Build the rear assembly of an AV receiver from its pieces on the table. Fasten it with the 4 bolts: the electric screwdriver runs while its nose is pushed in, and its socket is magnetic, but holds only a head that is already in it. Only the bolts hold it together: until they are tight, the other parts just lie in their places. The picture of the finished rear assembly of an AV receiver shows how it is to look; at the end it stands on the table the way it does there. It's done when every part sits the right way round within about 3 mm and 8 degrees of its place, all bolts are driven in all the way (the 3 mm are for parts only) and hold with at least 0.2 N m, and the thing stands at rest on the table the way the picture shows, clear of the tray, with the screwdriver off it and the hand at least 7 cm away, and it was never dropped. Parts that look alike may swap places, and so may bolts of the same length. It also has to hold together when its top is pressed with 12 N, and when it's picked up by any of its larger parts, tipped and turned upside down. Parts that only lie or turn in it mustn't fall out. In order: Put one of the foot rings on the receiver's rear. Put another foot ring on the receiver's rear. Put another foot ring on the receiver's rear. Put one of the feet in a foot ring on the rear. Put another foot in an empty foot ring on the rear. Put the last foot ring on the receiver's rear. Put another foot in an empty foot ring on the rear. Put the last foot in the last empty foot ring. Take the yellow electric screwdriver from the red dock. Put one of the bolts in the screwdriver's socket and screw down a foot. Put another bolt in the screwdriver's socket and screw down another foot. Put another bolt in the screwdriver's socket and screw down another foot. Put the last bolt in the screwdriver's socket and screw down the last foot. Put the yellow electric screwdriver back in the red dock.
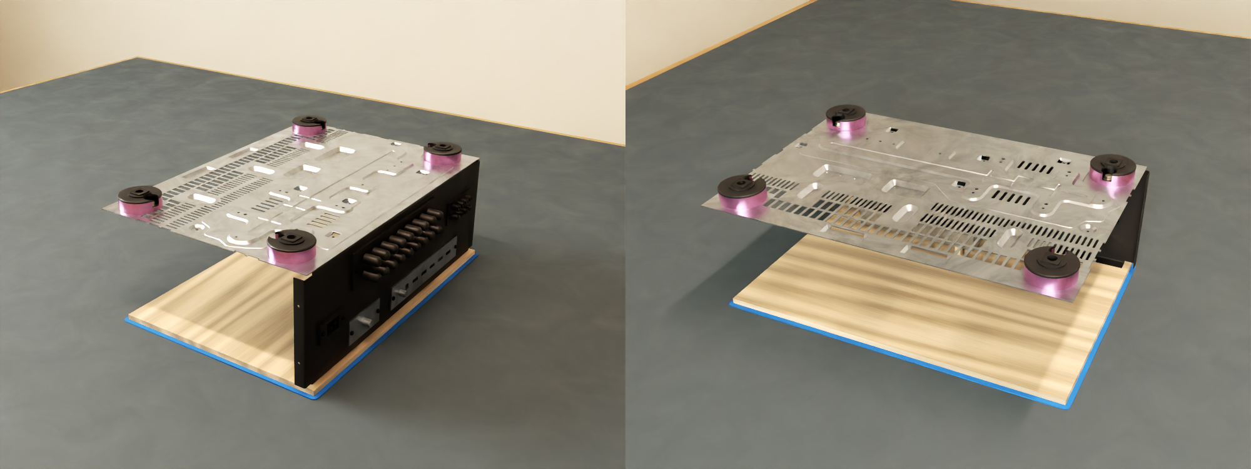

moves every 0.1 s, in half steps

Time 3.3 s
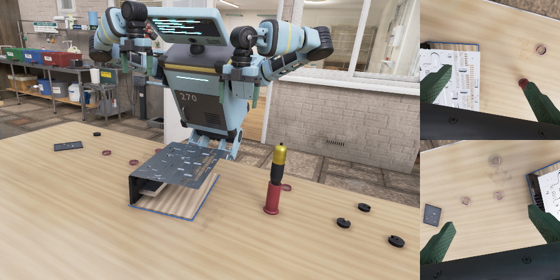C519 R430530516500600499589500455110e379510563 L526547479500600499589500455110e597493508

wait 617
R500502500
L500502500
Le500490497
L500502500e500482497
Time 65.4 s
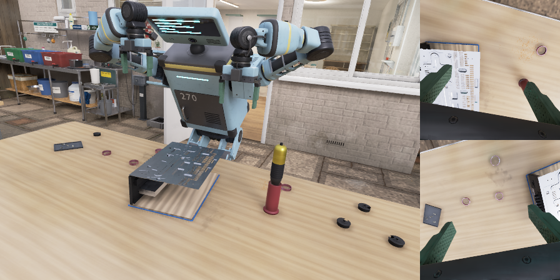C519 R430530516500600500589500455110e379510563 L526547479500600500589500455110e597493508

R500502500 Le500476497
L500504500e500476497
Re495482507 Le499470499
Re495482507 Le497468497
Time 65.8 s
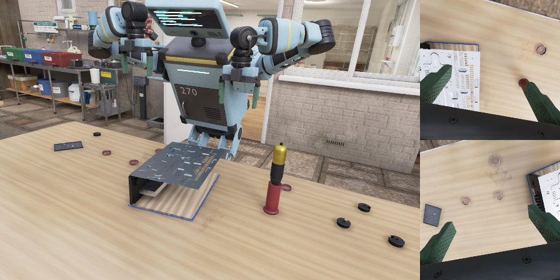C519 R430530516500600500589500455110e378506564 L526547479500600500589500455110e597487508

Re495478510 Le497464497
Re497476511 Le496462496
Re497478511 Le494464497
Re500478511 Le494466497
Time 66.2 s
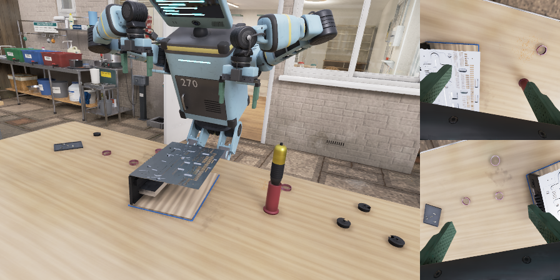C519 R430530516500600499589500455110e377501566 L525547479500600499589500455110e596479507

R500500500e501480510 L500500500e493470498
Re501480510 Le494470500
R500500500 L501500501
Re501486507 L500496500e499484501
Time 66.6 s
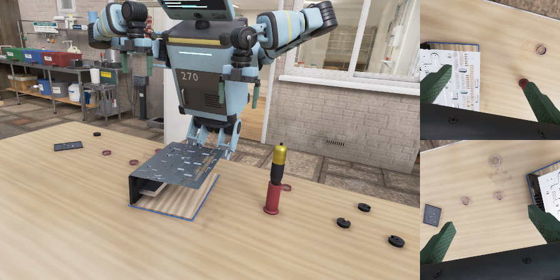C519 R430530516500600500589500455110e377497568 L525547479500600500589500455110e595473507

hold
hold
hold
hold
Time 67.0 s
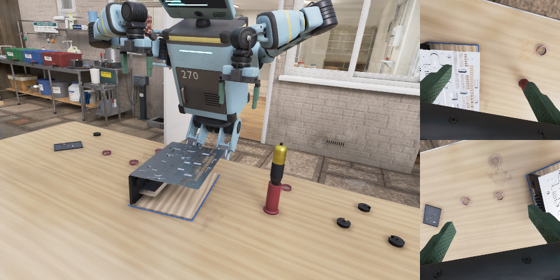C519 R430531516500600500589500455110e377496569 L526547479500600500589500455110e594472506

hold
hold
hold
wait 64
R500504500500500500460
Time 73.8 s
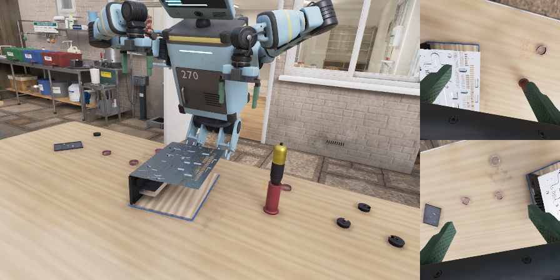C519 R430530516500600499589500455110e377496569 L526547479500600499589500455110e594472507

R499516496500504500460e498494504
R499534490500510500460e498492504
R499552487500514500500
R498568483500518500500
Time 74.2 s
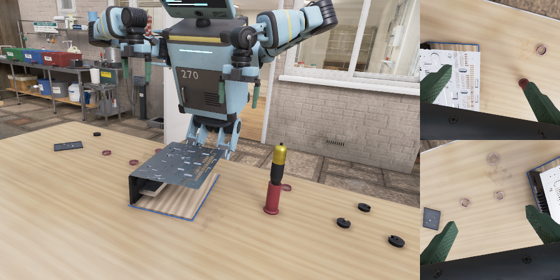C519 R430537514500600500586500449096e377497569 L526547479500600500589500455110e594472507

R497582479500522500462
R498592474500524500500
R500598473500526500500
R498600472499528501500
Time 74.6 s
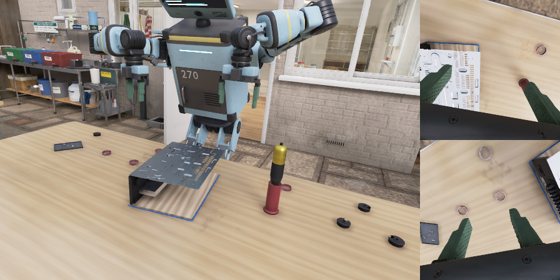C519 R429556509500600500576500435058e378507566 L525547479500600499589500455110e594472507

R498602474497528500500
R498600474499526499500
R498600474500526500500
R497600473500526500500
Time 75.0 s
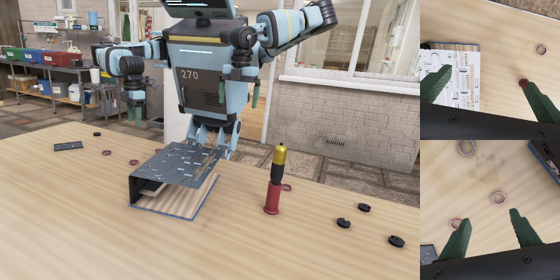C519 R429576504500600500563500422058e381518564 L525547479500600499589500455110e594472507

R498598474497526500500
R498592477497524500500
R499578482500520500500
R499562484500516500500
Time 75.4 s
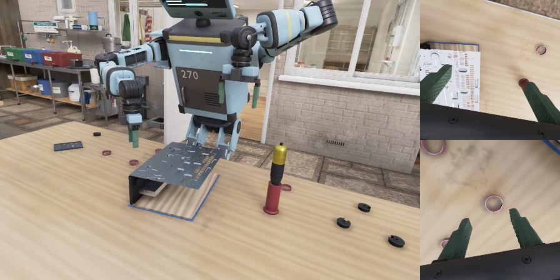C519 R428599499500600500545500411058e387529562 L525547479500600499589500455110e594472507

R499546487499512501500
R500532492499508501500
R502516496499504499500
hold
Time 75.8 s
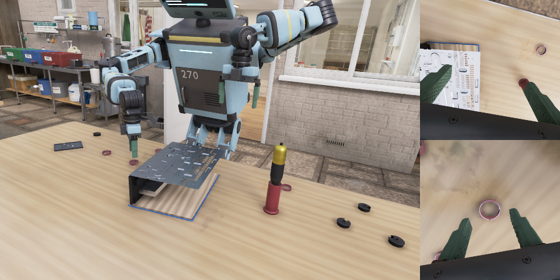C519 R428606497500600500539500408058e389533561 L526547479500600499589500455110e594472507

hold
hold
hold
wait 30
R500506500
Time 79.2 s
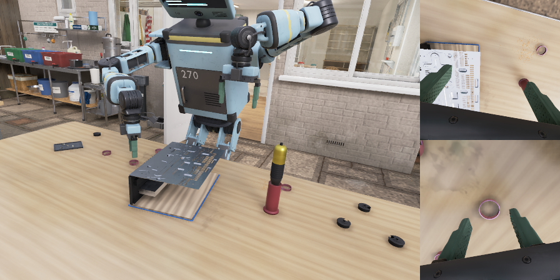C519 R428606496500600499539499408058e389533561 L526547479500600499589500455110e594472507

R499518501
R500528503501500501500
R501532501
R501532501
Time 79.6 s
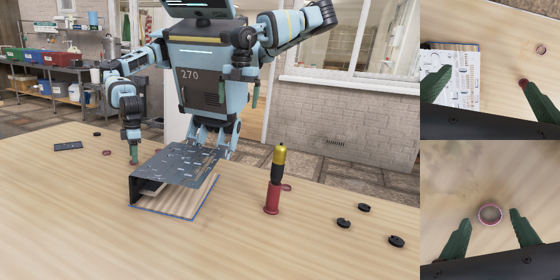C519 R428612497500600500539500408058e391535561 L526547479500600499589500455110e594472507

R500524500
R500514500
R500512500
R500510500
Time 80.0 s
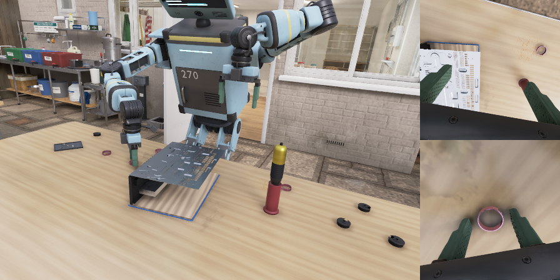C519 R428616497500600500539500408058e392537561 L526547479500600499589500455110e594472507

hold
hold
R500500500500500500460
R500500500500500500460
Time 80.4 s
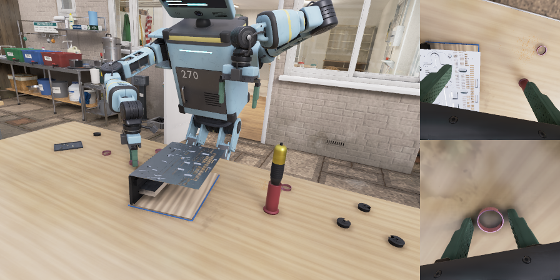C519 R428616497500600500539500408046e392538561 L526547479500600499589500455110e594472507

R500500500500500500460
R500498500500500500462
hold
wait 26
L500500497499502501500
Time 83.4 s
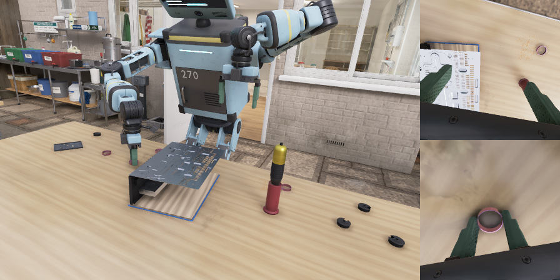C519 R428616497500600500539500408036e392537561 L526547479500600499589500455110e594472507

L502498490496504504500
L502496482491508505500
L501494475487512509500e514500512
L500492467483514511500
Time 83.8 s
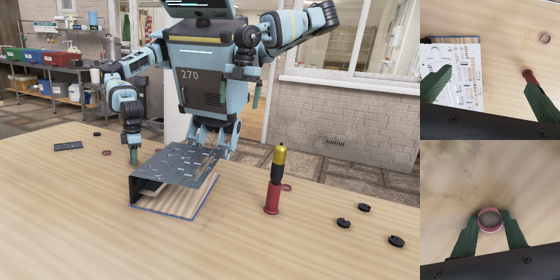C519 R428616497500600500539500408036e392538561 L526546474494599492586501448110e597472508

L501488460477518513500e525504518
L502484455473524515500e529506522
L502480452470528514500e530510524
R500502500 L501478448464530514500e534516525
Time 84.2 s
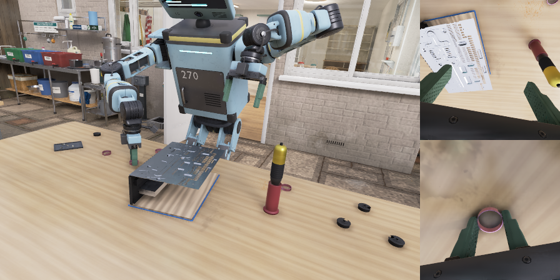C519 R428616497500600500539500408036e392538561 L526542464480595474574497433110e603474512

L498468445457534515500e539520527
L496462446453540514500e540524528
L495456450449542512500e540528528
L490450454443544509500e539536527
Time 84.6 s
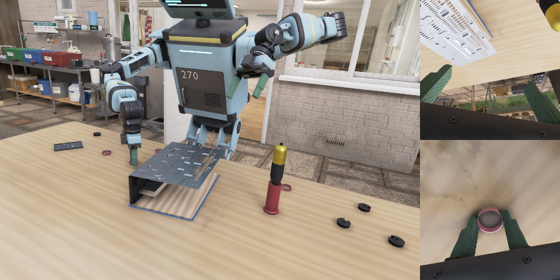C519 R428616497500600500539500408036e392538561 L525534453459578452553476418110e611479518

L485442460436548508500e537540525
L480440470430550505500e535548523
L474430481426550503500e532552520
L472436490425548499500e525558515
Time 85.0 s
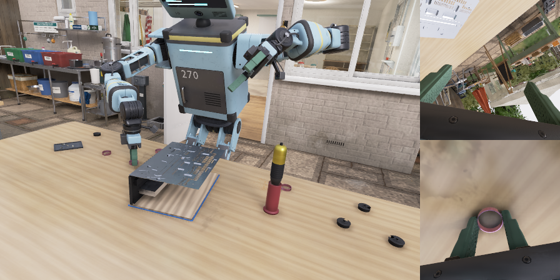C519 R428616497500600500539500408036e392538561 L520522447439550439527441424110e619488523

L476448495424542494500
L486470494425536487500
L490480493427532483500e510544502
L490496495428530482500
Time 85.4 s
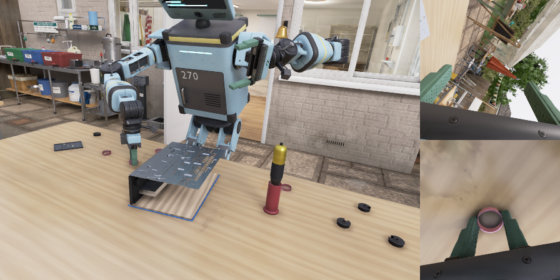C519 R428615497500600500539500408036e392538561 L516513446422518440500404471110e622499524

L486500499427528483500
L480504505428526487500
L473502512434524493500e491570484
Re499498501 L464506517441524498500e484564480
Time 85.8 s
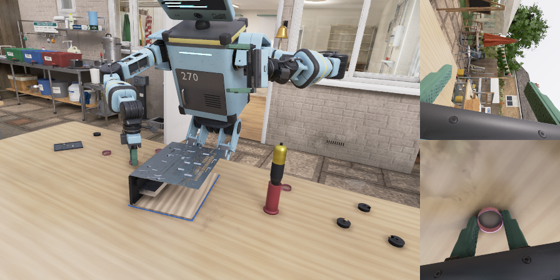C519 R428616497500600500539500408037e391539560 L512515448412497453491403522110e621512522

R500500503500500500500 L454508521450524502500
L438510530453528505500e466556463
L432536530469530505500
L435510533470528503500
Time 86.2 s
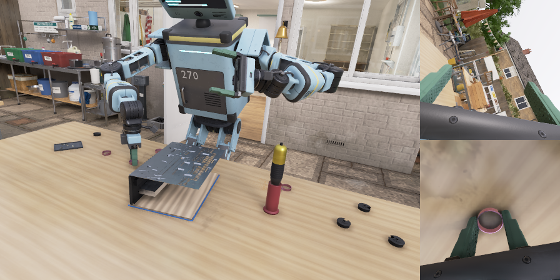C519 R428616497500600500539500408036e392538561 L499516454405482475503414551110e615524515

L430516543472530502500e458530460
L430518548473530500500
L433518551473530498500e455514460
L436522554473530495500
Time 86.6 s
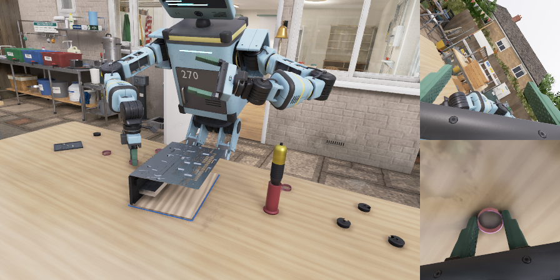C519 R428616497500600500539500408036e392538561 L484520465402480501516427566110e605529507

L441520554473530495500e455502463
L446524553475530493500
L451524551476528492500e459492467
R500502500 L459524547478524491500
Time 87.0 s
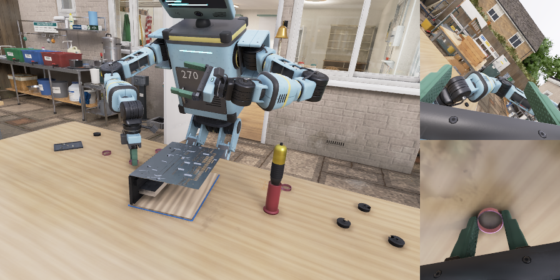C519 R428616497500600500539500408036e392538561 L473525477404487526528439574110e595529499

L466522543479522492500
L472522537482520492500e470488479
L478520529485518492500
L484516523486514494500
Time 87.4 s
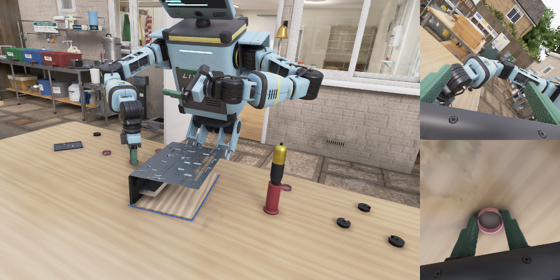C519 R428616497500600500539500408036e392538561 L467529485409496540536448577110e588527495

L488514519490512495500
L491510514493508495500
L494506508
L498502504499502499500e497492497
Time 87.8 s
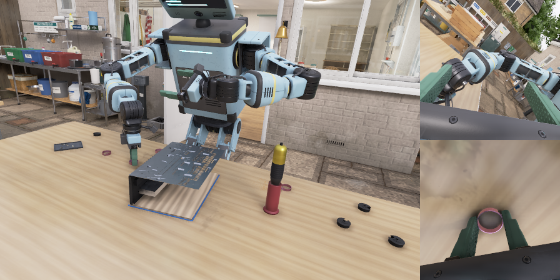C519 R428616497500600500539500408036e392538561 L466532487411500545539450578110e585527493

hold
hold
hold
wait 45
L500500500500500500460
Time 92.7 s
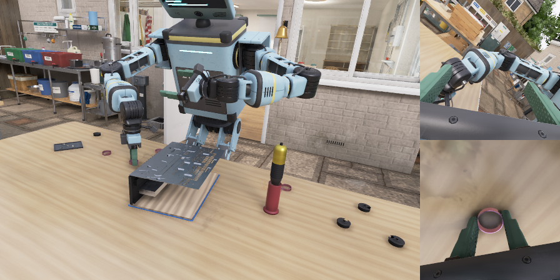C519 R428616497500600500539500408036e392538561 L466531487411501545539450578110e585526493

R500492500499500499500 L499502501500500500460
R501480499497500494500 L496506501500500500460
R501470499495498488500 L494508503500500500465
R503468500492498483500 L494508503
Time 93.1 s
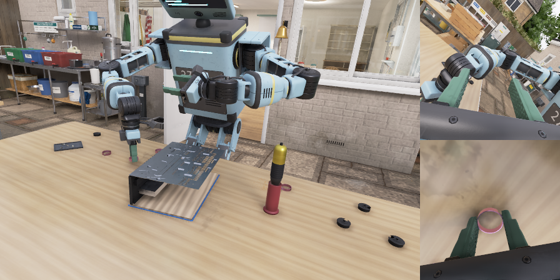C519 R428611497506600497540495408036e389536562 L465533488411501545539450578054e585527493

R506464500488498476500 L493510504
R507458502485496473500 L493512504
R508452503486496470500 L493514504
R510450502484496468500 L491516505
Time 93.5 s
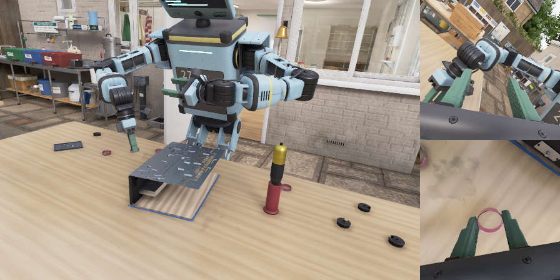C519 R430601497526595486539476411036e380536570 L463535489411501545539450578054e584528493

R510450502483496467500 L490518504
R508450503483496467500 L490518504
R507448505483496467500 L488520505
R508448506481496468500 L488522505
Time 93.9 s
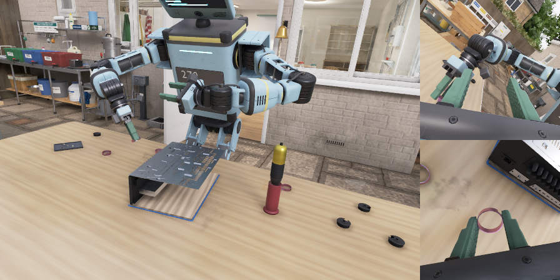C519 R432590498549584475533455417036e373537580 L461540490411501545539450578054e582530492

R508448506481498468500 L487522507
R507448505483498470500 L486522508
R507448505483496470500 L486524508
R507446505481496468500 L486522508
